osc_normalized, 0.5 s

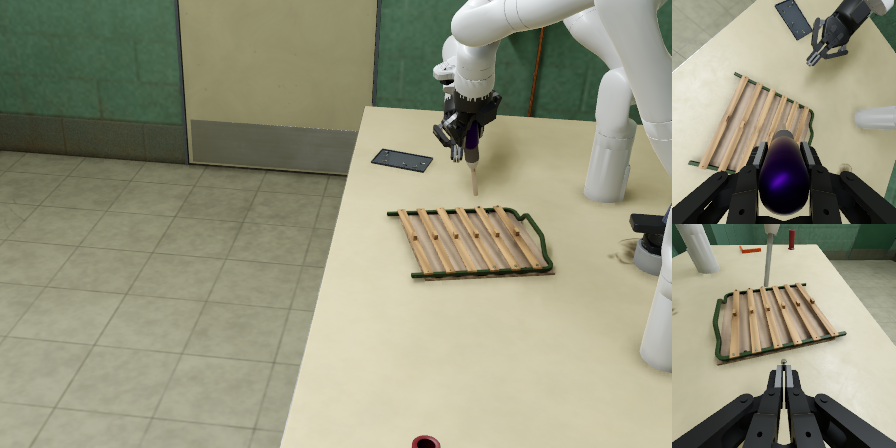R 438 -270 114, 0 83 -56, 100 0 0, 2. L 432 0 274, -6 -48 -88, -76 -54 35, 36. Camera 543 1535 884, 9 -87 -48, -99 -12 3

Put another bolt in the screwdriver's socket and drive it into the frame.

[0.000, 0.000, 0.000, 0.000, 0.000, 0.000, 1.00, 0.035, -0.679, 0.190, -0.044, -0.200, 0.042, 1.00]
